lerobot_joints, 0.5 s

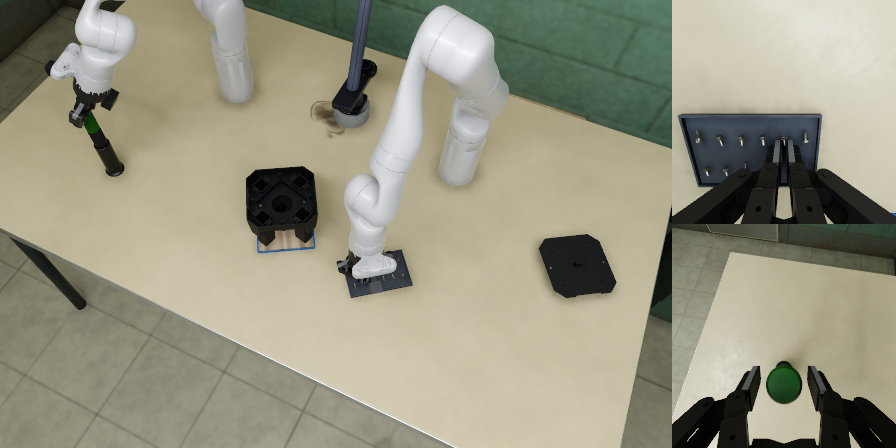R joints -20 18 -27 113 46 59 67, 441 -473 983, 8 -49 -87, -99 -17 1, 52. L joints 8 38 -7 115 10 28 -60, 451 240 789, 0 0 -100, 62 -79 0, 5. Camera 1017 433 1987, -47 -22 -85, -43 90 1
{"right_j1.pos": -20.5, "right_j2.pos": 18.1, "right_j3.pos": -27.4, "right_j4.pos": 113.0, "right_j5.pos": 46.1, "right_j6.pos": 58.6, "right_j7.pos": 66.6, "right_grip.pos": 61, "left_j1.pos": 7.7, "left_j2.pos": 38.4, "left_j3.pos": -7.2, "left_j4.pos": 114.8, "left_j5.pos": 9.7, "left_j6.pos": 27.5, "left_j7.pos": -60.0, "left_grip.pos": 6}

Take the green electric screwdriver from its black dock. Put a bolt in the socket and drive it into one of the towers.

{"right_j1.pos": -20.6, "right_j2.pos": 18.3, "right_j3.pos": -27.2, "right_j4.pos": 113.2, "right_j5.pos": 46.4, "right_j6.pos": 58.2, "right_j7.pos": 66.3, "right_grip.pos": 15, "left_j1.pos": 7.7, "left_j2.pos": 38.5, "left_j3.pos": -7.2, "left_j4.pos": 114.9, "left_j5.pos": 9.7, "left_j6.pos": 27.3, "left_j7.pos": -60.0, "left_grip.pos": 9}
